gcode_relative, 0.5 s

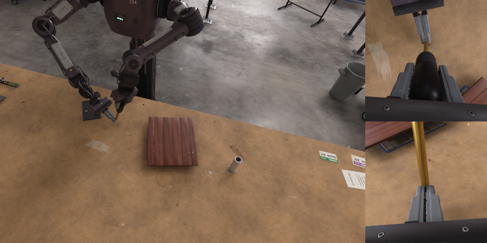R 504 35 41, 31 83 -47, 94 -35 0, 2. L 524 96 203, -9 -29 -95, -81 57 -10, 33. Base. Camera 1228 452 1038, -64 -4 -77, -21 97 12

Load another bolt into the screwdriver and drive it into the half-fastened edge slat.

T1 G91 G1 X0.1 Y0.0 Z-0.8 A-0.2 B0.1 C0.1 S13.9
T2 G91 G1 X0.0 Y0.0 Z0.0 A0.0 B0.0 C0.0 S0.5
